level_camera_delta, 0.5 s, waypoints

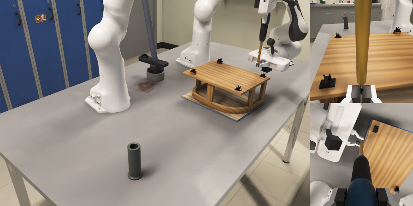R 475 248 1215, 2 100 -2, -50 0 -87, 34. L 485 456 1220, -82 10 -56, -56 0 83, 2. Camera 620, 0 47 88, 100 0 0

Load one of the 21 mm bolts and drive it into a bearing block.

R501501502500500501466 L500500500500500500499
